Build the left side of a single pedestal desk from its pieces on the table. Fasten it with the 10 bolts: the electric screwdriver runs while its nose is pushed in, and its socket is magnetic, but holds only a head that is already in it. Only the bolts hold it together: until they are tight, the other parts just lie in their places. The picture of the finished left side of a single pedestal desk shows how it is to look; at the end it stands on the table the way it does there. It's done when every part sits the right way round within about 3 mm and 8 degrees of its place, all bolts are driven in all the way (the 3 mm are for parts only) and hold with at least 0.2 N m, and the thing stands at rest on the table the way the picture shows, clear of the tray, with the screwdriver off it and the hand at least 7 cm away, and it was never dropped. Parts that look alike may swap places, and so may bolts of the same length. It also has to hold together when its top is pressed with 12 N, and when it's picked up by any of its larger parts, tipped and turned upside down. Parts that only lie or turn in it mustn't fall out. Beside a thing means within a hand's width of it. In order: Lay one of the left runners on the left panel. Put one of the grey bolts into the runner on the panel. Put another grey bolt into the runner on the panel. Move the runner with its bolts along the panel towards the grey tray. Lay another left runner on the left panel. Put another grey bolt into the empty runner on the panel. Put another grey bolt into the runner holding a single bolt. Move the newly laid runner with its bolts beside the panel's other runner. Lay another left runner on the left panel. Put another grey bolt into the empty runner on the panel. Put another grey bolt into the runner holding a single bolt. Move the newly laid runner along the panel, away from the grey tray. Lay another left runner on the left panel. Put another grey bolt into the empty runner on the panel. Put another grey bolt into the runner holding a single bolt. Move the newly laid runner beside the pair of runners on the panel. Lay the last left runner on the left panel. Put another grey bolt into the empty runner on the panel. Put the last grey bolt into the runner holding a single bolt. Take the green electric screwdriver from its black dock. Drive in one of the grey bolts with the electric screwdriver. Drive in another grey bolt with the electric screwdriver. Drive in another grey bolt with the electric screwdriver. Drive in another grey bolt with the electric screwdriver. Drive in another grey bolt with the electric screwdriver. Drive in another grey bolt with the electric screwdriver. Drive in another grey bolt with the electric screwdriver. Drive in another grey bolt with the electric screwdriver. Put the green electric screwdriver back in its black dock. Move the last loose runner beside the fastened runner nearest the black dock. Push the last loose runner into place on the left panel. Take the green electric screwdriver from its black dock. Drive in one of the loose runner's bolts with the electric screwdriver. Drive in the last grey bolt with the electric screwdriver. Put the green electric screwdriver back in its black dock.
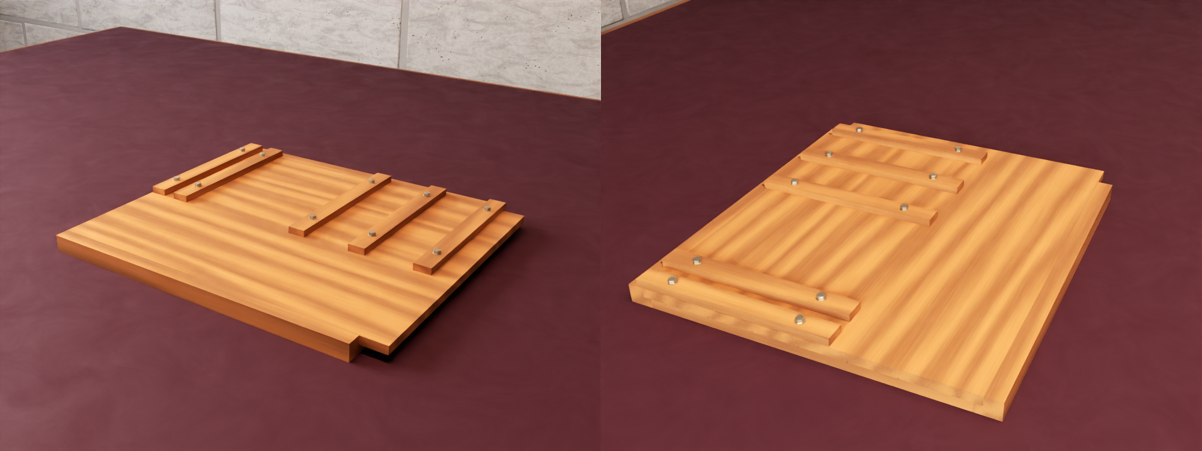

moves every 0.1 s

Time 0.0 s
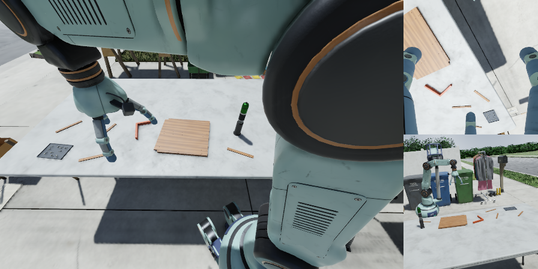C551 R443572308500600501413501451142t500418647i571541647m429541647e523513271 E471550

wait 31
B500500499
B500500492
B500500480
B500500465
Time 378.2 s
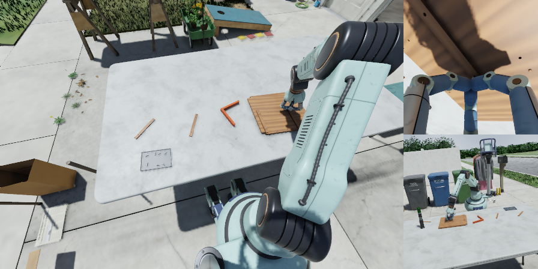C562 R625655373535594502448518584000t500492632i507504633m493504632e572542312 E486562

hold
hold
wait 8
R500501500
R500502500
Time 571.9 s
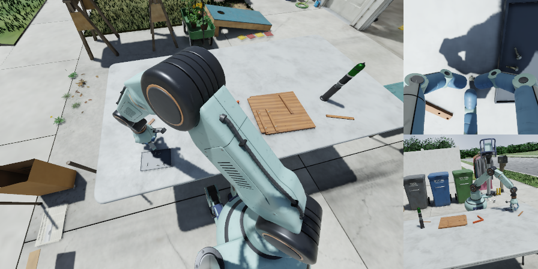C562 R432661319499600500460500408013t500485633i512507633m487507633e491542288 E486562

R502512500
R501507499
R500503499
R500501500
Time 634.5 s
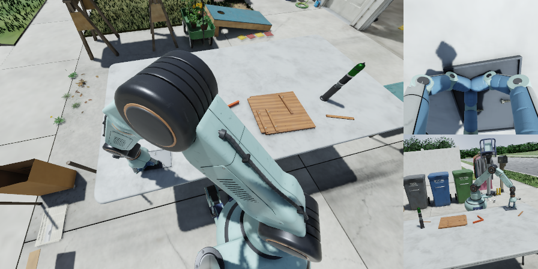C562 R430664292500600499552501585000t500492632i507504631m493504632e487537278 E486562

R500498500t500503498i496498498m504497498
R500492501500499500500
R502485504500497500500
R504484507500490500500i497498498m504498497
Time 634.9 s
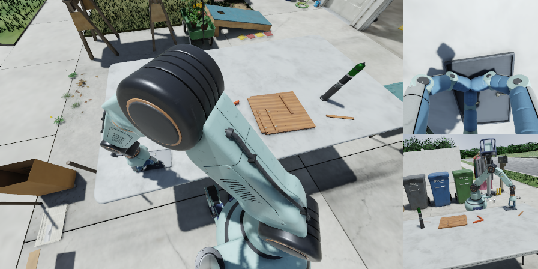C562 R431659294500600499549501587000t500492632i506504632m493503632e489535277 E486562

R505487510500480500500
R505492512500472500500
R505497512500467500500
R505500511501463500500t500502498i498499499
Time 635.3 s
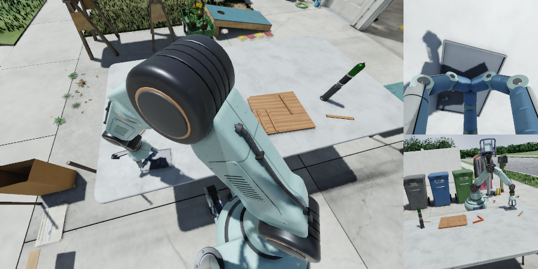C562 R433656298500600499506501600000t500492632i506504631m493503632e492533279 E486562

R505500511501462500500
R505500511500462500500
R505500511500462500500
R505500511500462500500
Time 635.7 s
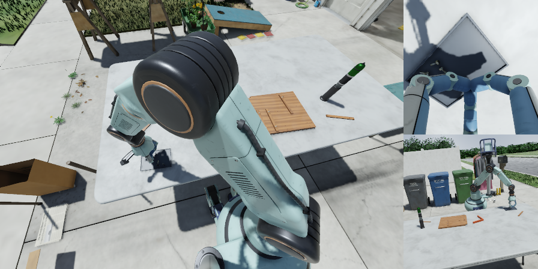C562 R435656303500600500450500586000t500492631i506504631m493503632e494533280 E486562

R505500511500462500500
R505500511501462500500t500502499i499499500
R505500510501462500500
R505500510500462500500
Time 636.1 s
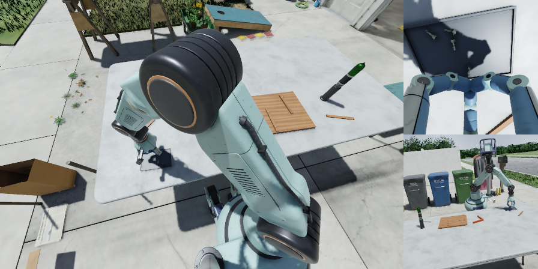C562 R438656308500600500411500545000t500493631i506503631m493503632e495533282 E486562

R505499512500462500500
R505499512500462500500
R505500511500463500500
R506501510501462500500m504498496
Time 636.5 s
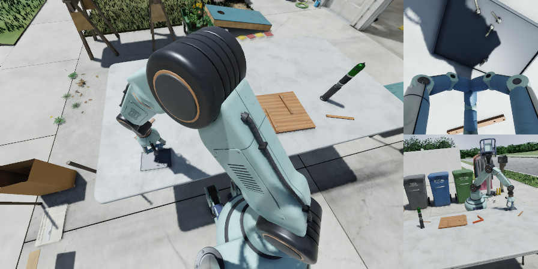C562 R440656313500600500401500488000t500493631i506503631m493503632e496534285 E486562

R505501510501461500500
R505500511500462500500
R505500511500463500500
R505500511500462500500
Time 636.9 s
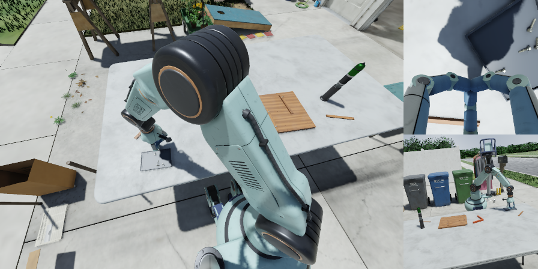C562 R442656318500600500424500436000t500493631i506503631m493503632e497534286 E486562

R505500511501462500500
R505502511501465500500
R505504511500469500500
R505508510500477500500
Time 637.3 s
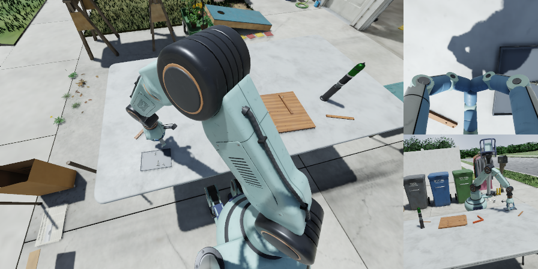C562 R444658323500600500464500407000t500493631i506503631m493503632e498535289 E486562

R504511508500487500500
R502512505
R501512501501499500500
R501510500
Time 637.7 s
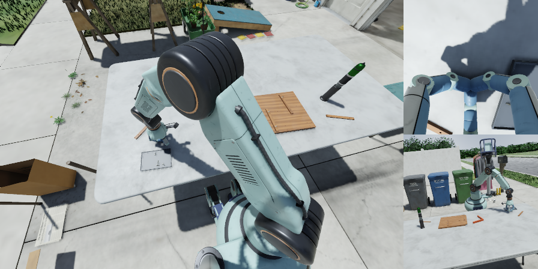C562 R445663324500600500472500404000t500493631i506503631m493503632e497538291 E486562

R501507500
R500504500500500500500
hold
Ri499500501
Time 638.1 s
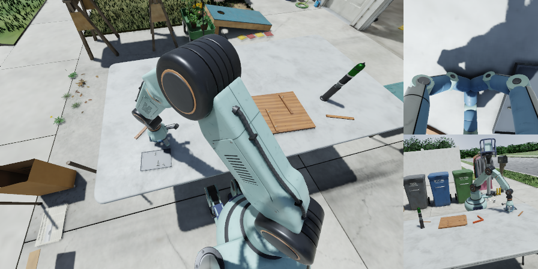C562 R445664324500600501472501404000t500493631i506503631m493503632e496539292 E486562

hold
hold
hold
hold
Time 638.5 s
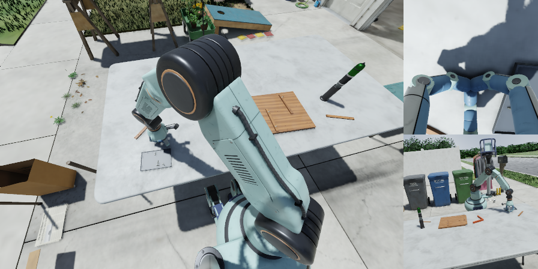C562 R445664324500600501472501404000t500493631i506503631m493503632e496539291 E486562

hold
hold
hold
Rt500501499m503499497
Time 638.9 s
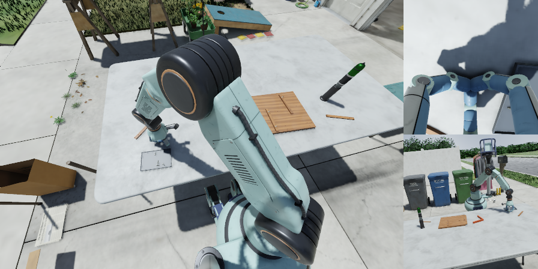C562 R445664324500600501472501404000t500493631i506503631m493503632e496539291 E486562

Rt500501500m501500499
Rt500498500i501501500m499501500
Ri502501500m498501500
hold
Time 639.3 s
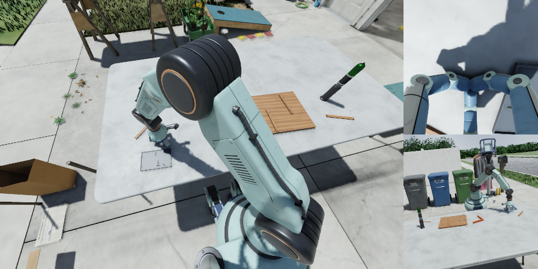C562 R445664324500600501472501404002t500491632i507503631m491504632e496539291 E486562

Rt500499500
Rt500497500i503502500m498501500
Rt500497501i503502501
Rt500497501i503502501m498502501
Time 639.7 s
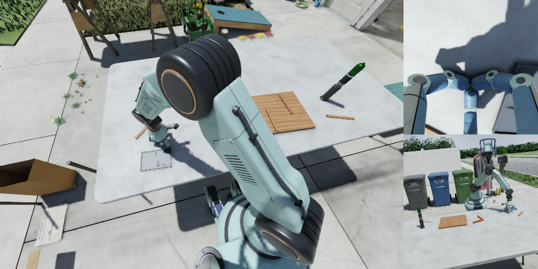C562 R445664324500600501472501404008t500488632i510505632m490506632e496539292 E486562

hold
R500499500499500500500t500497500i502502500m498502500
R500495501498503500500t500498500
R499491502495509499500i501501500
R497489503490518497500
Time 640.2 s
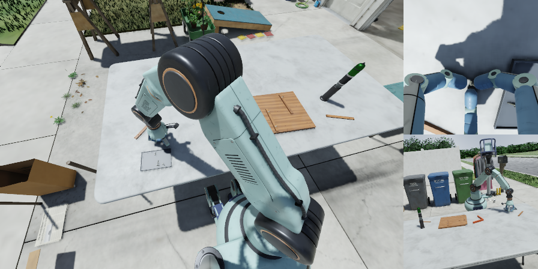C562 R445662325500600497465497406012t500486632i512507632m488507632e497539292 E486562

R495490505487525495500
R494492506485528494500
R495493505485527493500
R497495504489521493500
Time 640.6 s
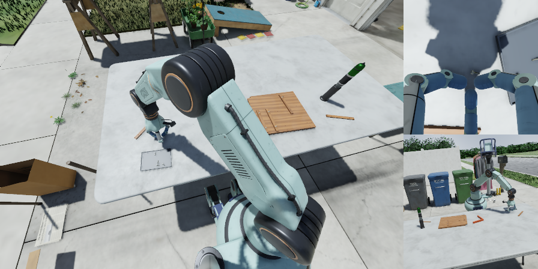C562 R443658326504597475431485430012t500486632i512507632m488507632e495546298 E486562

R498497503493514495500
R499499501496506498500
hold
R500500499500500500500
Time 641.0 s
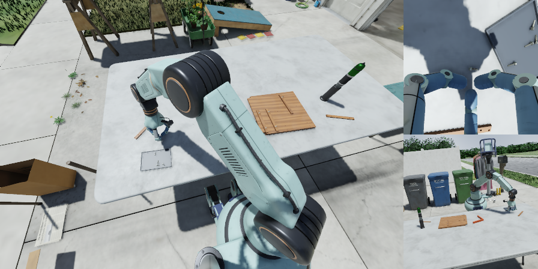C562 R443657327505595468422484440012t500486632i512507632m488507632e495549300 E486562

hold
R500500500
hold
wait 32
R500500500500501500500
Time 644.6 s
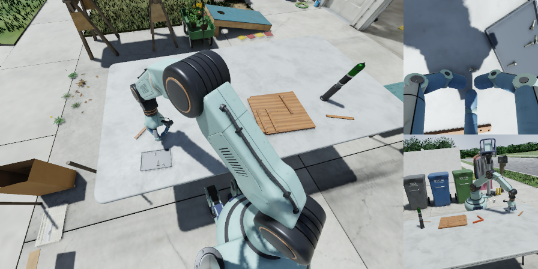C562 R443657327505595468422484440012t500486632i512507632m488507632e495549300 E486562

R501501499500505500500
R502502498501511500500
R503503498501520500500
R504505496501527500500
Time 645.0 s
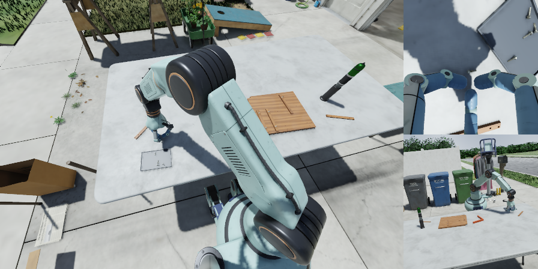C562 R444659326497595469410485460012t500486632i512507632m488507632e497547299 E486562

R504506495500530500500
R504505495499530500500
R504507496499526500500
R503508498499520501500
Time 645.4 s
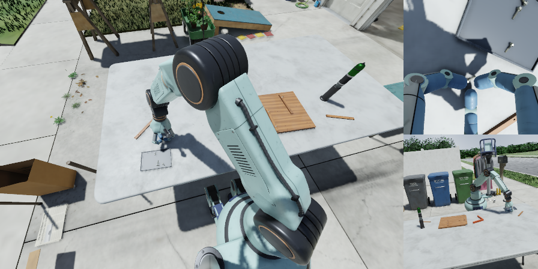C562 R445662324485595472401484500012t500486632i512507632m488507632e501542299 E486562

R502507499499511501500
R500505500499504500500
R500504500
hold
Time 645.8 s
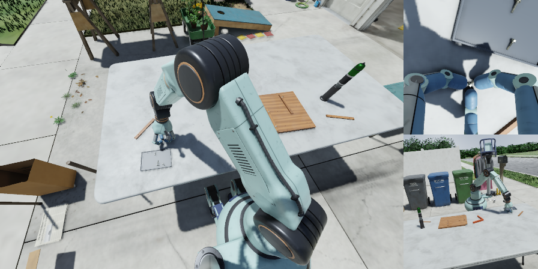C562 R445663324483595472402484507012t500486632i512507632m488508632e501543300 E486562

Rm500500501
Rt500500501
Rm499499501
hold
Rt500499501
hold
Rt500505500i496498500m504497500
hold
Rt500505500m504497500
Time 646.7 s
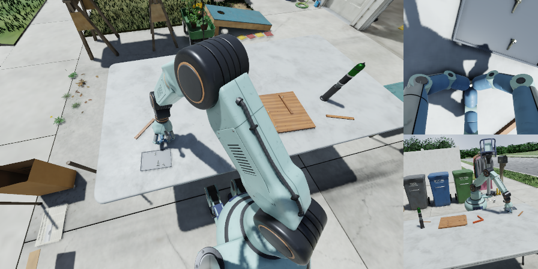C562 R445664324483595472401484507004t500490632i509505632m491505632e501543299 E486562

Rt500505500i496498500m504497500
Rt500505500m504497500
Ri496498500m500499500
Rt500502498i498499498m503498497
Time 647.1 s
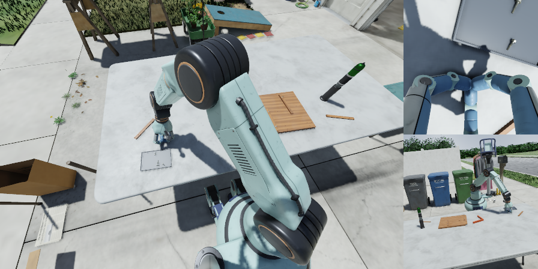C562 R445663324483595472402484507000t500493634i507505633m492505633e501543300 E486562

R499502499t500503496i496497496m505497495
hold
Ri497498498
R500501500m505498497
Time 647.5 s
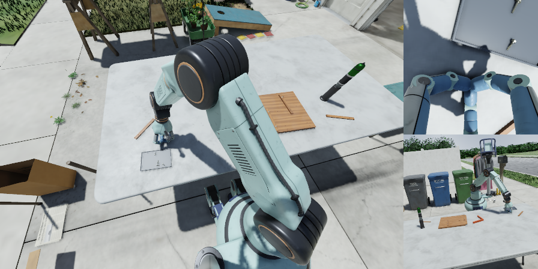C562 R445664324483595472402484507000t500492633i507504631m492504632e501543299 E486562

Ri497499499
hold
Rm505497497
hold
hold
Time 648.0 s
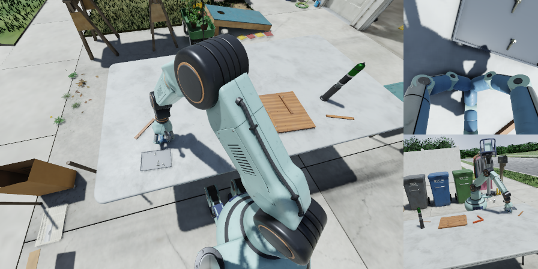C562 R445664324483595472402484507000t500492633i507504631m493504633e501543300 E486562

hold
hold
Rm505497496
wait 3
R500499499
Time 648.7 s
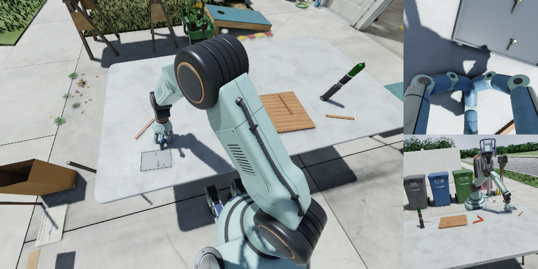C562 R445664324483595472402484507000t500492633i507504631m493504633e501543300 E486562

R500498499
R500496500i497499499
R500494499505496500500
R501493496511490501500
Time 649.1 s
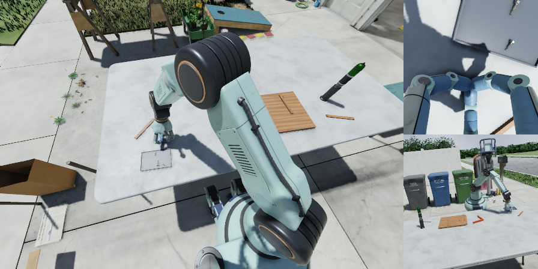C562 R445662323484595475401484504000t500493632i508504632m493504633e502541298 E486562

R501494492518484500500
R502496490524478498500
R502497489526476496500i496498497
R502498488525477494500
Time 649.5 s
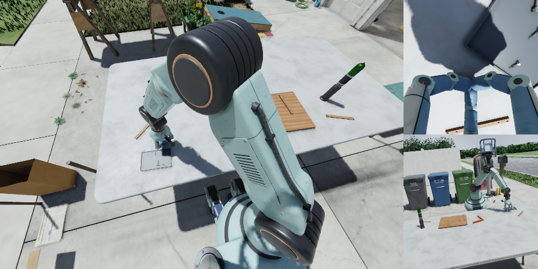C562 R446660320489599502405490469000t500493632i508505633m493504632e502532289 E486562

R502499488524477492500
R501499489523479491500
R500500490518483493500
R500502492508492496500
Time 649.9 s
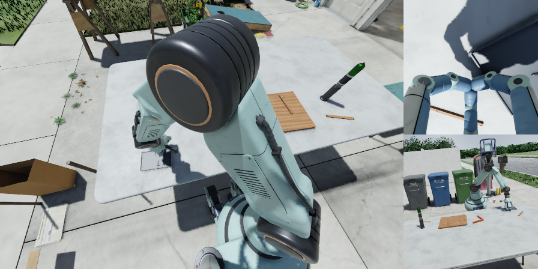C562 R447660316494595531420514442000t500493632i507505633m494504632e498529280 E486562

R502503493500498498500
R502502494497499499500
R501500495495500499500t500503499
R500499496495500499500
